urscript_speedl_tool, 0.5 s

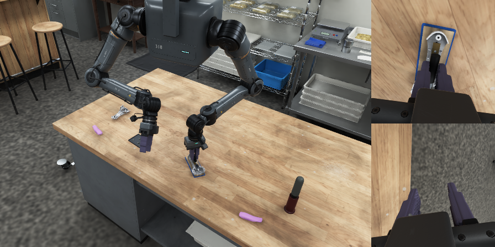R -167 905 1028, -13 82 -56, -25 -57 -78, 47. L 63 1024 1112, 1 100 0, 95 -1 31, 14. Base. Camera 1077, 1 59 81, 100 -2 0

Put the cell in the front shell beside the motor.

speedl(in_tool([0.000, 0.000, 0.000, 0.00, 0.00, 0.00]), a=5) # right
rq_move(128) # right
speedl(in_tool([0.002, 0.000, 0.024, 0.00, 0.00, 0.02]), a=5) # left
rq_move(225) # left
set_base([0.000, 0.000, 0.000])
